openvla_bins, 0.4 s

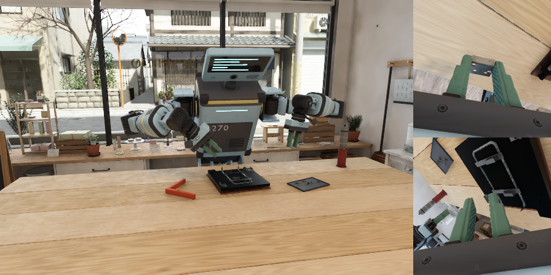R 40 59 1104, 72 61 32, -69 66 29, 19. L 410 36 1312, -17 97 19, -89 -7 -46, 29. Base. Camera 1201, -1 -98 -21

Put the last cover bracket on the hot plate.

119 103 140 176 159 57 32 100 106 110 151 27 133 1 128 128 128
